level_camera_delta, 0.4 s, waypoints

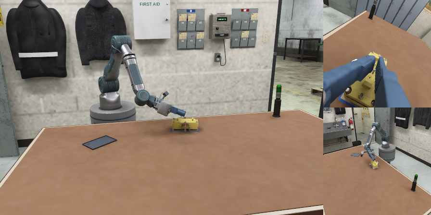R 112 454 1419, 91 40 6, 13 -14 -98, 6. Base. Camera 550, -1 28 96, 100 2 0

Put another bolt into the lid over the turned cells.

R499509501501501500494 B501499500
